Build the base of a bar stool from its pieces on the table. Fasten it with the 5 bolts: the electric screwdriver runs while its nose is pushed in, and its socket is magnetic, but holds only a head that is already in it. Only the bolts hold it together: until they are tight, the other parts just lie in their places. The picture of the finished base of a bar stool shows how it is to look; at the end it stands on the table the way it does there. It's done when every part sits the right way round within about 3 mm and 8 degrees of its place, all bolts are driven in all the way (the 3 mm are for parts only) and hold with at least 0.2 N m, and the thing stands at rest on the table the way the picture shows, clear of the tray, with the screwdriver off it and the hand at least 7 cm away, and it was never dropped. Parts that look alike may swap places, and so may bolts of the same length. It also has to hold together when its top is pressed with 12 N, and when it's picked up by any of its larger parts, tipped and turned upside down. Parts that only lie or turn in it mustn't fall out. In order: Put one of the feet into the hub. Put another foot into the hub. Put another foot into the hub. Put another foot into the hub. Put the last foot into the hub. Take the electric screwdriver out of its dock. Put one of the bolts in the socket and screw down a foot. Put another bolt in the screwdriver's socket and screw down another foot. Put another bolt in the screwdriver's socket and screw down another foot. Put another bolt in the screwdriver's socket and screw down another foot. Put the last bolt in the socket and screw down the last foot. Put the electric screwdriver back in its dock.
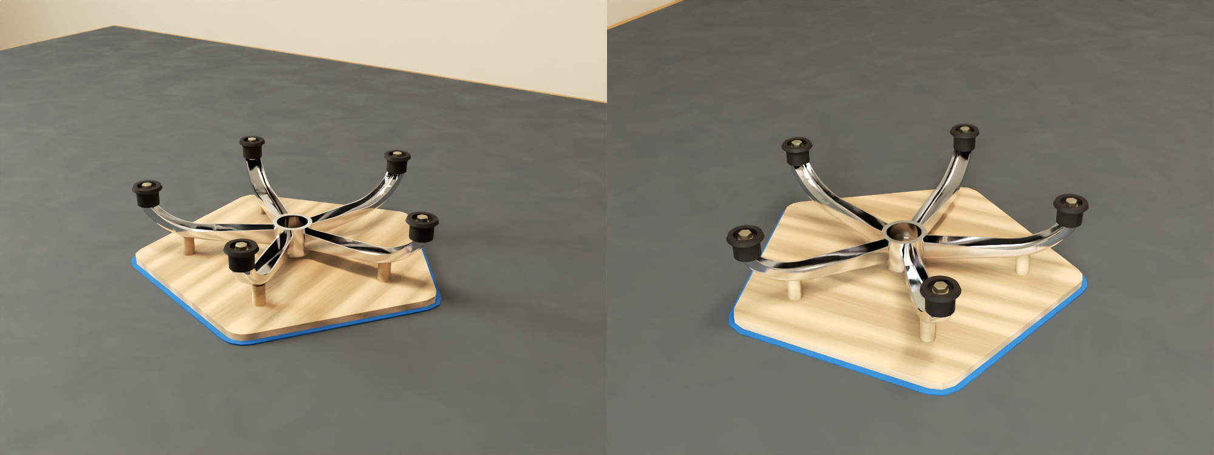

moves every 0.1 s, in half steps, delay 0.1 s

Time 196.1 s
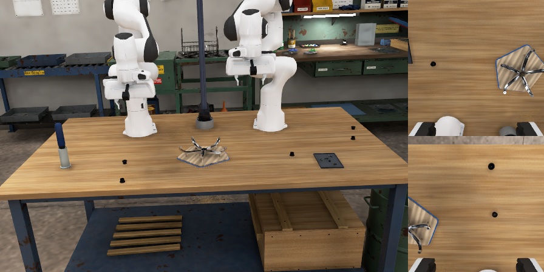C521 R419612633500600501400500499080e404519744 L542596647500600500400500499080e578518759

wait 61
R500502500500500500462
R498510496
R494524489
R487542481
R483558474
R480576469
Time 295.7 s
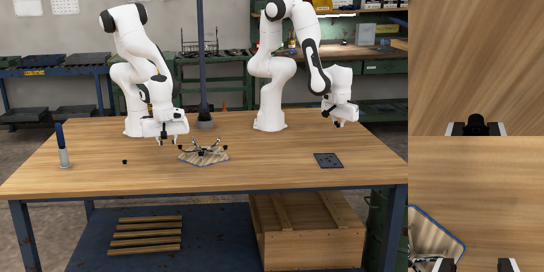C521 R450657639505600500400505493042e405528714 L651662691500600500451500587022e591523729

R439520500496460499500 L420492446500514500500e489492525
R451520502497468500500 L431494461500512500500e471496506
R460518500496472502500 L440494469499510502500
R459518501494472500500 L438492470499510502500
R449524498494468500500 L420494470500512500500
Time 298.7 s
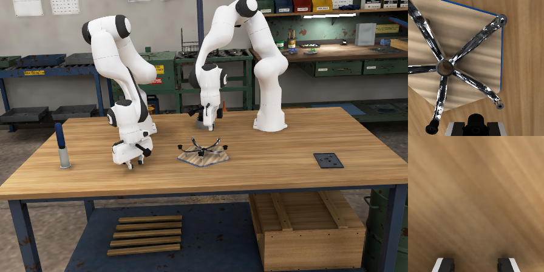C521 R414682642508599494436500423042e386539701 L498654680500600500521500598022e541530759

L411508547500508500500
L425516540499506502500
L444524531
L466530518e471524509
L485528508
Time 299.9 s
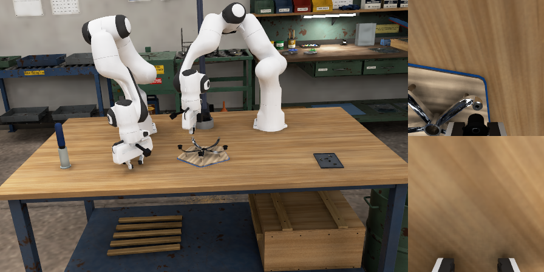C521 R414682642508599494436500423042e386539701 L477662691500600500526500597022e530538765

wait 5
L500506500
L502514501
L502520501
L500520503
L499516502
L499510502
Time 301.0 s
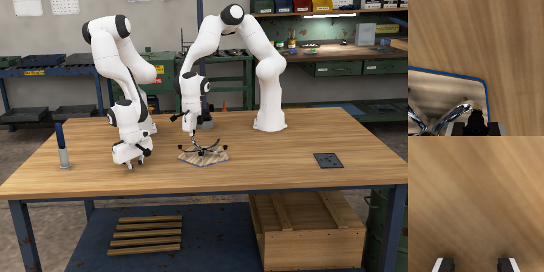C521 R414682642508599494436500423042e386539701 L477666691500600500526500597022e527540765

L502508501
L503508500
L501508498
hold
hold
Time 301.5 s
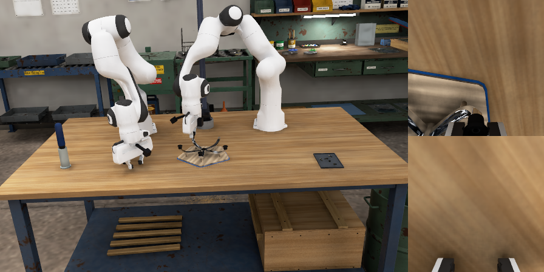C521 R414682642508599494436500423042e386539701 L477668691500600500526500597022e526541764

hold
hold
hold
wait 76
R496500505 L501502498
R488500511502500501500 L501504498
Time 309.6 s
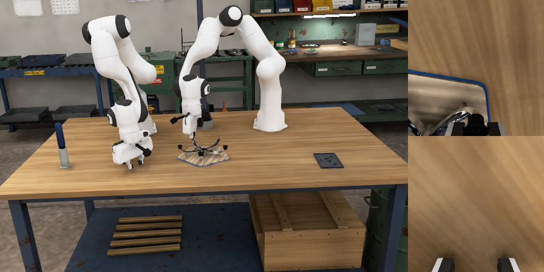C521 R414682642508599494436500423042e386539701 L477668691500600500526500597022e526541764

R476500519503500505500 L503506497
R465500528508500509500 L503506497500500500516
R458500533509500511500e493488517
R454502534508500509500
R460502531506500505500
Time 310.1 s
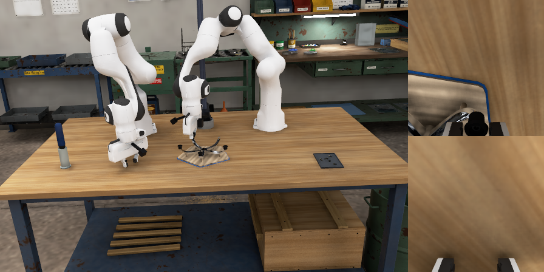C521 R406682648502600499436500423042e386537704 L477669691500600500526500597033e526541764

R470500525
R479498518502500501500
R485498514
R491498508
hold
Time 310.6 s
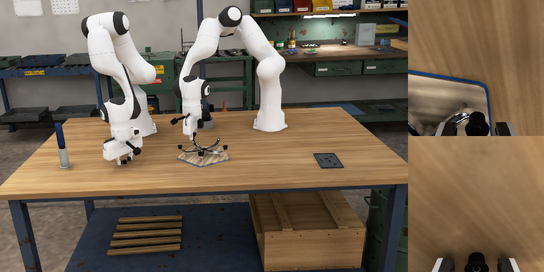C521 R400682653500600500436500423042e384535707 L477669691500600500526500597038e525542764

hold
R498500499500500500460
R500500500500500500460
R500500500500500500460
R500500500500500500466
hold
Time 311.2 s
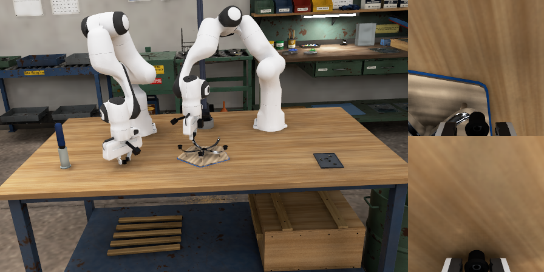C521 R399682653500600500436500423022e384535707 L477669691500600500526500597038e525542764

hold
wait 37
L500496500
L500484500e508494509
L503470503500500500486
L513450503
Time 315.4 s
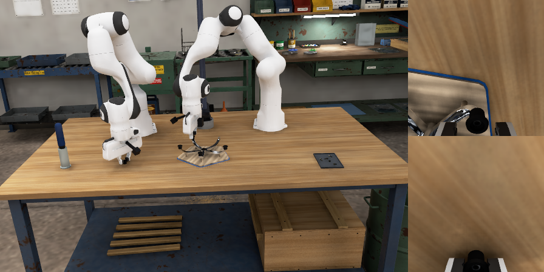C521 R399682653500600500436500423022e384535707 L477667691499600500526500597038e526541764

R500496500 L528438501500496500500
R503486500 L551440499500486500500e565452504
R504470501 L572452499500476497500
R513448503500502500500 L585466497500472497500e563464507
R525432508500506500500 L589476493501468498500
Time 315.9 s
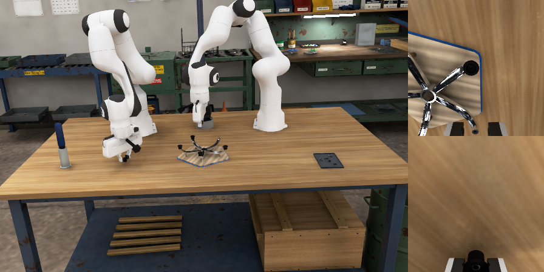C521 R400678654500600500436500423022e384533710 L489653691499600500514500599024e541530766

R551428515500510500500 L590484494501466498500e539486529
R572438524500512500500 L590488497500464497500
R591456529502514501500 L587492494498464499500
R600474532502516501500 L587496489500462500500
R603486529500518500500 L587498483501460498500e487518545
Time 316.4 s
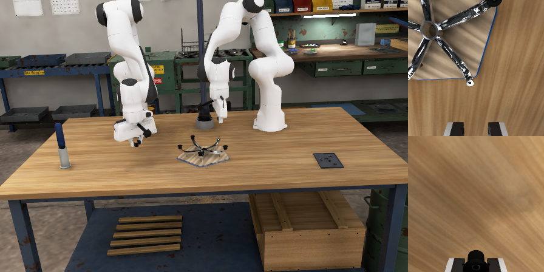C521 R417662659500600501428500431022e398523727 L513650689499600500483500599024e551526773

R601492525500518500500 L585496482500460497500e473526546
R602492523501518498500 L582496479500460497500e466532542
R606490524501518498500 L579496479501458498500
R607488527498520499500 L578498481500458500500
R605490528500520500500 L578502481500458500500
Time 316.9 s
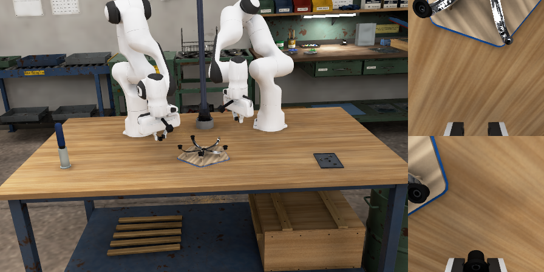C521 R444660666499600501416500445022e408522731 L534649685499600500448499586024e546532782

R603490529501520498500 L577504479500458497500
R603488531501520498500 L578504478500458497500
R604484533500520497500 L575502475498458499500
R607482533501518498500 L575500472500458500500
R610484532501516498500 L575500472500458500500
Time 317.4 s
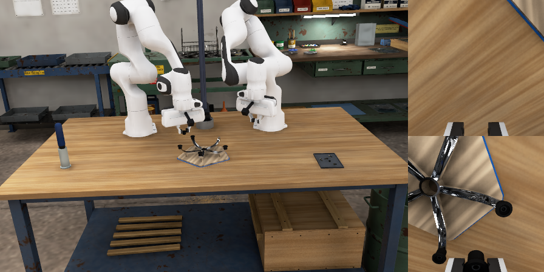C521 R471656675499600500407499463022e413522731 L554650679500600500420500560024e541532777

R610486532500516500500 L575502472500458500500
R607492530501516498500 L573502474498460499500
R604498527501514498500 L572504473500460497500
R594508526500510497500e526530446 L572508470500460497500
R581518523498508499500 L573512468500458500500
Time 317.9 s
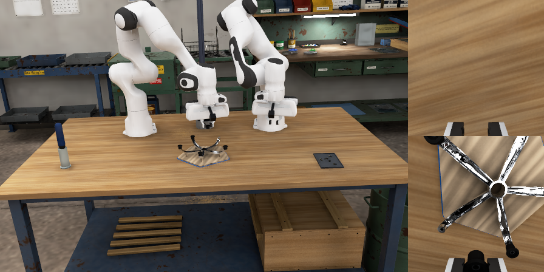C521 R499654683499600501403499477022e418526722 L574650672500600500403500526024e538531763

R555530513 L576512468500460500500
R533538508 L577510464500460500500
R513536503 L577510461498462499500
R504526501 L575510460498462499500
R501512498 L574510455498464499500
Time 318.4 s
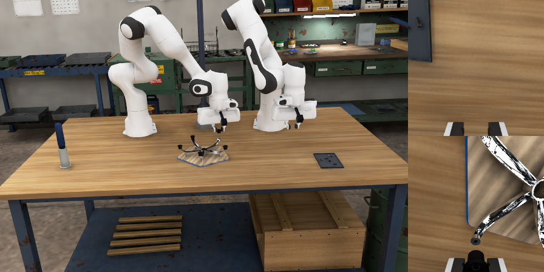C521 R509662686499600500402499479022e425534712 L594653663500600500401500489024e544529741

L575512451500464500500e549502420
L579514449500466500500
L580516448498468499500
R498500499 L570516447498474499500
L559516451497480500500
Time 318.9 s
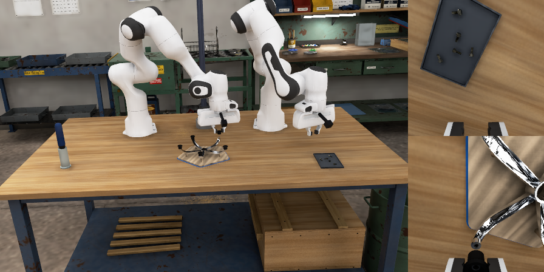C521 R509663686499600500402499479022e426535711 L614657650500600501409500459024e553532720

L548514460497484500500
L537512473500488500500
L524508481
L515506486
L507504492
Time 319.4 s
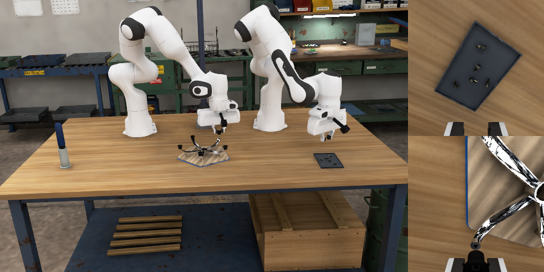C521 R509663686499600500402499479022e426535711 L624660642499600501414500449024e556539707

hold
L500500500
hold
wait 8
R500504503
R499516504
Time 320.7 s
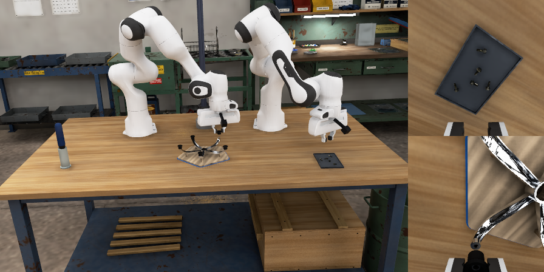C521 R509663686499600500402499479022e426535711 L625660641500600500414500449024e556539706

R499524504
R499522504
R500516503
R500512500
R500510497
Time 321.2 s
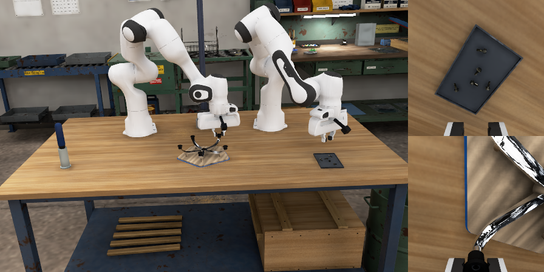C521 R509667687499600500402499479022e427537708 L625660641500600500414500449024e556539706

R500510500
R500506500
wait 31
R500502500
R500504500
R498506499
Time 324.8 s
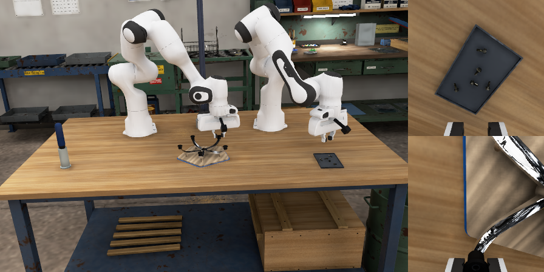C521 R509669687499600500402499479022e428538707 L625660641500600500414500449024e556539706

hold
R498502499500500500516
hold
hold
hold
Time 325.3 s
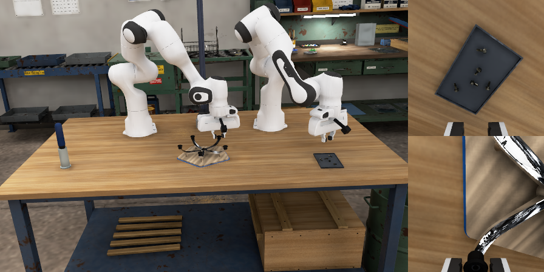C521 R509670687499600500402499479034e428538707 L625660641500600500414500449024e556539706

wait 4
R500498500
R500488500
R498474499500500500518
R490450496
R473434495
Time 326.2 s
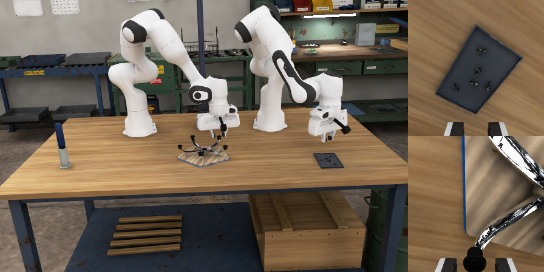C521 R508667687499600500402499479038e427537709 L625660641500600500414500449024e556539706

R447430488501502498500
R419440483
R401454480502504501500
R392466480
R390472480502504501500
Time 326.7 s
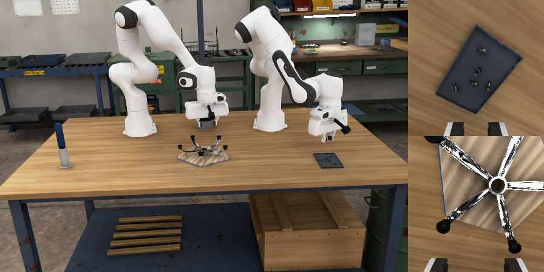C521 R493651683500600500402500480056e417524727 L625660641500600500414500449024e556539706

R390474480
R390474480500504503500
R391476479500504503500
R392478475500506503500
R392482475
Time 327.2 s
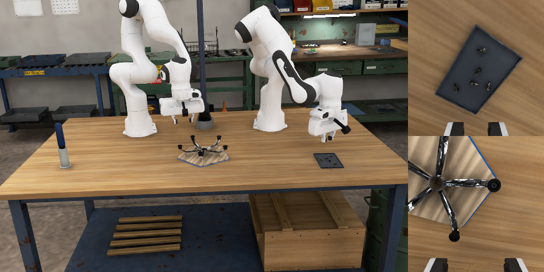C521 R465645678501600501401501483056e418520756 L625660641500600500414500449024e556539706

R389482475499504502500
R385480476499506502500
R384478478500506503500e502504531
R385476479502506501500
R384478481502506501500
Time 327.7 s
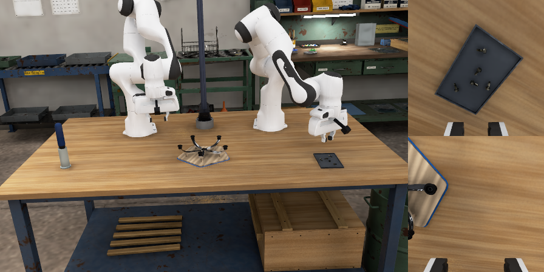C521 R436640671501600500401501487056e417520765 L625660641500600500414500449024e556539706

R383478482500506503500
R387478481500506503500
R389476478
R392476475499504502500
R394476476499506502500
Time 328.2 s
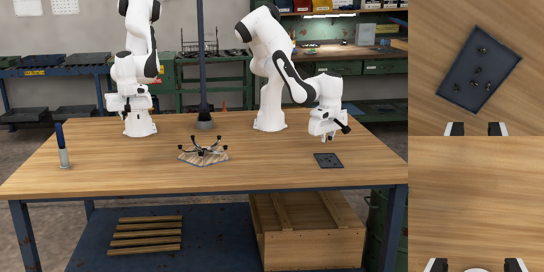C521 R407634666501600501400501491056e416520766 L625660641500600500414500449024e556539706

R391476476502506501500
R387478478502506501500
R385478479
R388478479499504502500
R389478478500504503500
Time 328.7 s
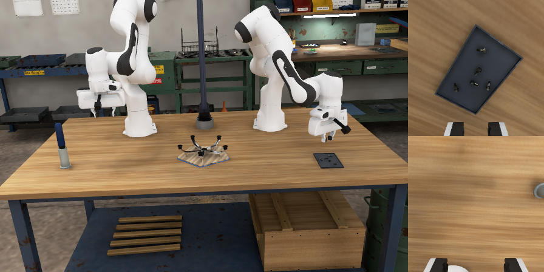C521 R379628660501600501400501495056e411519758 L625660641500600500414500449024e556539706

R389480478500504503500
R389480478500504500500
R394482479500504500500
R401486480
R411490480500504503500
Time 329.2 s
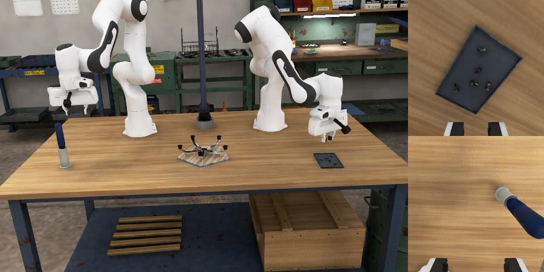C521 R351622654501600501400501498056e401518748 L625660641500600500414500449024e556539706

R427502484
R447514488
R470520495
R487518499
R498510499
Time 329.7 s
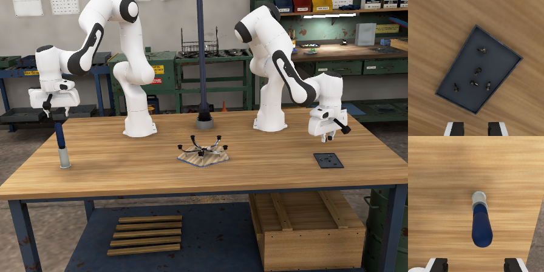C521 R334624650501600501400501499056e393520739 L625660641500600500414500449024e556539706

R500506500
hold
R500500500
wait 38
R499504502 L501502498500498500487
R497514503 L502506494500492500500
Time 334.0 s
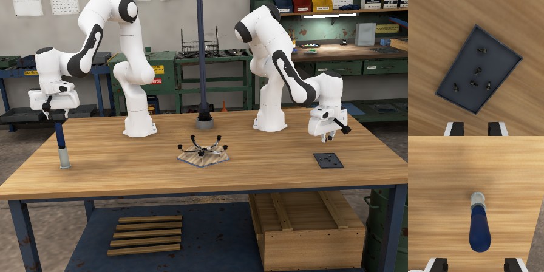C521 R334625650500600501400500499056e392520739 L625660641500600500414500449024e556539706

R493530505 L505510491500484500500e489516485
R495550503 L508512488500474500500
R494558500 L509516487498464499500
R497550500 L509518484498454499500
R497536500 L507520483500448500500
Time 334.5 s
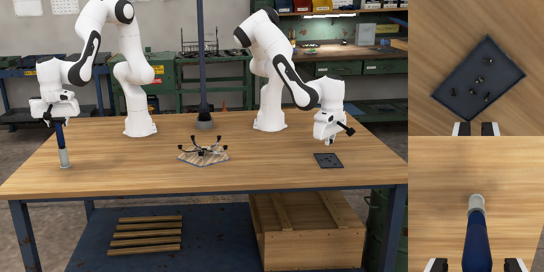C521 R332636650500600501400500499056e389522735 L626664638500600500427500431011e555544702

R502528501 L509520484500444500500
R502520501500500500460 L509518484500444500500e487532478
R502508501500500500460 L509518487500444500500
R500502500500500500460 L510518485500446500500
R500500500498500499460 L510518485499446502500
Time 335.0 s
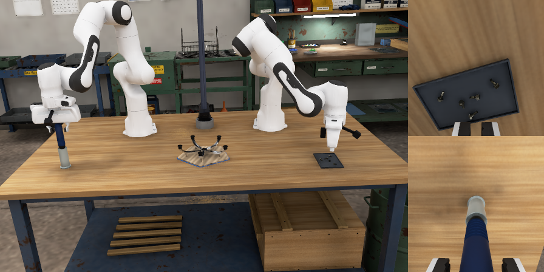C521 R333641651500600501400500499044e386523731 L629669634500600500471500404011e552552696

R500500500498500499463 L508520485499446502500e493532481
R500500500500500500500 L509518484498446499500
L509518484500448500500
L509518484500454500500
L508520488500462500500
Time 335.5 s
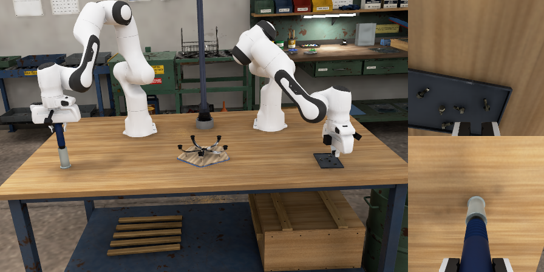C521 R332641651500600501400500499031e386523731 L631673630500600500521500402011e551560691

L505520488500470500500
L507518492498476499500
L502516494498488499500
L500514497500496500500
hold
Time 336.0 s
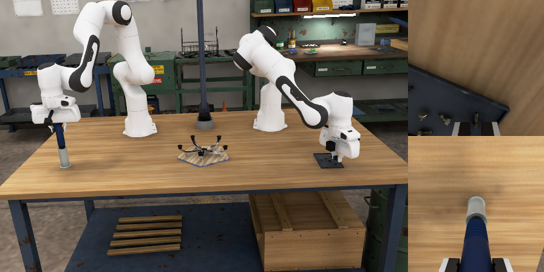C521 R332641651500600501400500499031e386523731 L632678628500600500541500409011e551565687

hold
hold
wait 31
L502502501
L502506501
L504510501
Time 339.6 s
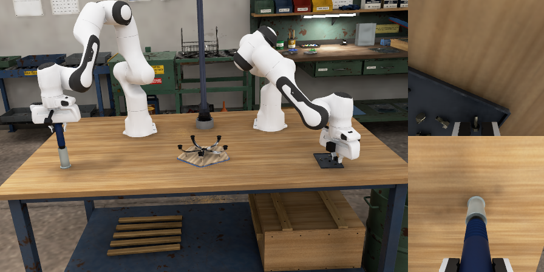C521 R332641651500600501400500499031e386523731 L632679628500600500541500409011e552565687

L503512500
L500512500
L498510499
hold
L500502500
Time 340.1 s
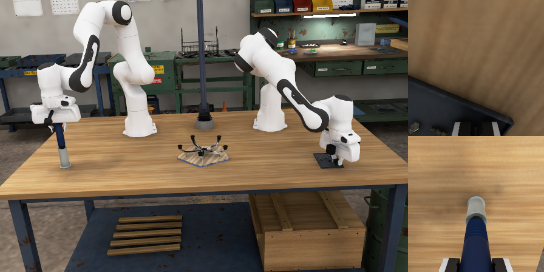C521 R332641651500600501400500499031e386523731 L633682628500600500541500409011e552567686

hold
hold
L502502501e496506499
hold
L500502500
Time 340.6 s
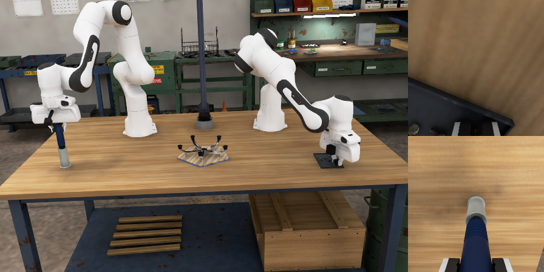C521 R332641651500600501400500499031e386523731 L633682628500600500541500409011e552567686

hold
L499502502
L499504502
hold
L500502500
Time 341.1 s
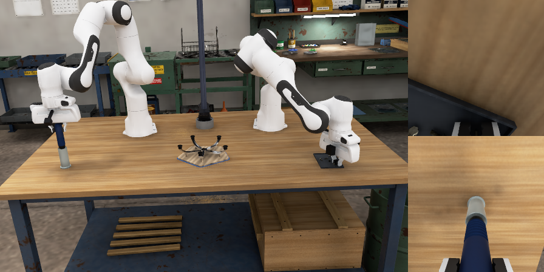C521 R332641651500600501400500499031e386523731 L633683628500600500541500409011e552568686

L500504500
hold
hold
L500500500
hold
hold
hold
hold
hold
L500500500500500500489
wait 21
R500492500 L500494500
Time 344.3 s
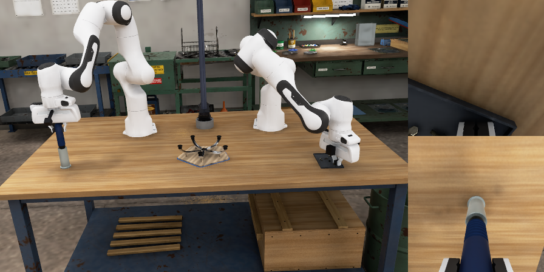C521 R332641651500600501400500499031e386523731 L633683628500600500541500409003e552568686

R499480502 L498482499
R499458502 L490464499499500502500
R499434502 L477450499500502503500
R500412500 L454448497500504506500
R504400495 L429452496501504511500
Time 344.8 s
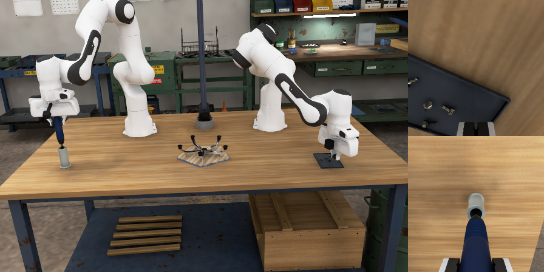C521 R332631651500600500400500499031e389521735 L629675628499600499540500409003e551563689

R507392492 L410464496501506514500e474460541
R511388491 L402476499501508517500
R528398490501500498500 L399486500500510518500
R553414488501500496500 L403486498498510520500
R577440485500500494500 L401488498500510521500e493472529
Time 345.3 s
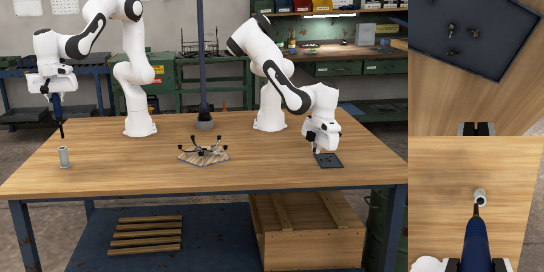C521 R337605649501600501400501499031e397519745 L606667627485599499534504406003e546552699

R594466478499500492500 L401488498499510523500
R602490478501500490500 L399488497499510523500
R605500480501500490500 L403486495497510521500e503478521
R605500483499498492500 L399488494496510523500
R606500479501498490500 L398486495495510524500
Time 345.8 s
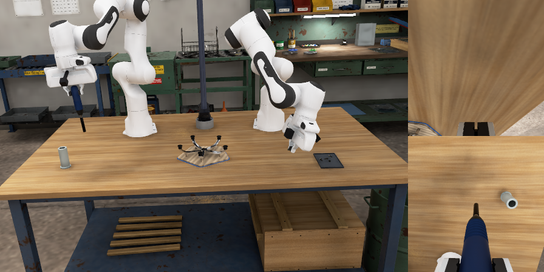C521 R362599645508600501400508500031e404518751 L580664626466594500524508403003e545545706

R606498479499500489500 L398486495496510526500e504484517
R606498479501500487500 L399486497496510523500
R606496479499500489500 L400488495496510523500
R608498477501500487500 L403484495495510524500
R606498479501500487500 L402484497493508523500e498494509
